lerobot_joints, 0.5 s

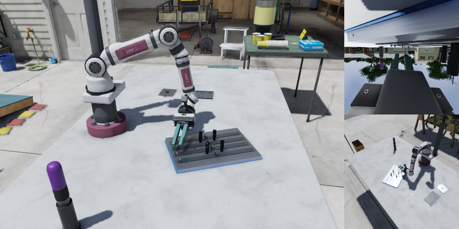R joints -14 64 104 -96 90 -32, 342 -141 809, -6 -95 -31, 99 -9 9, 14. Camera 501 -946 1355, -19 87 -46, 98 20 -3
{"j1.pos": -14.1, "j2.pos": 64.4, "j3.pos": 104.4, "j4.pos": -95.9, "j5.pos": 90.2, "j6.pos": -32.3, "grip.pos": 17}

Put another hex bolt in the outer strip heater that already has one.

{"j1.pos": -21.6, "j2.pos": 52.6, "j3.pos": 111.4, "j4.pos": -88.1, "j5.pos": 79.1, "j6.pos": 1.4, "grip.pos": 17}
